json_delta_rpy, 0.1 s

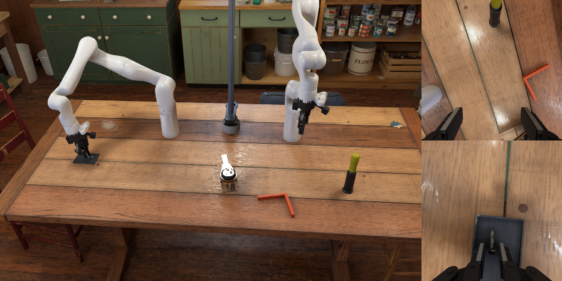R 301 -721 794, -2 20 -98, 100 7 0, 20. L 369 341 1051, 0 0 -100, 96 -29 0, 81. Camera 1814 136 2060, -79 -11 -60, -11 99 -4

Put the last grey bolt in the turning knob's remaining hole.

{"right": {"position": {"x": 0.2, "y": -0.1, "z": -0.7}}}
